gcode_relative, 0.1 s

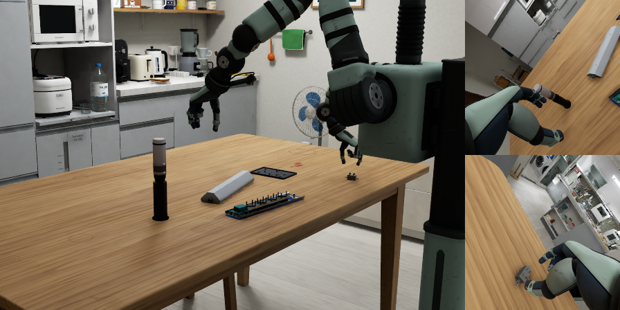R 439 -440 825, 0 0 -100, -96 -29 0, 24, tips 13 13 104, 13 64 106, 5 36 62, -8 34 56. L 469 291 1049, 0 0 -100, -100 -1 0, 55, tips 13 -6 104, 20 -73 105, 6 -73 105, -9 -34 55. Base. Camera -584 1413 1326, 63 -74 -23, -76 -65 1

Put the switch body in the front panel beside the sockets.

T1 G91 G1 X-1.0 Y0.4 Z-3.9 A0.0 B0.0 C0.0 S24.0
T2 G91 G1 X0.0 Y0.0 Z0.0 A0.0 B0.0 C0.0 S55.1
